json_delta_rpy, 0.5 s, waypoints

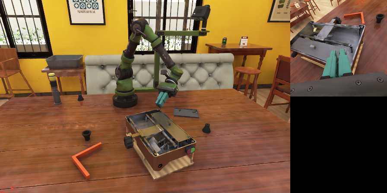R 333 164 152, 67 -56 -49, -66 -75 -6, 8. Camera 1075 -6 535, -90 12 -42, 13 99 1

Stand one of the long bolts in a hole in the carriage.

{"arm": {"position": {"x": 22.0, "y": -65.7, "z": -1.5}, "rotation": {"roll": -11.6, "pitch": -8.2, "yaw": 4.3}, "grip": 0.00}}
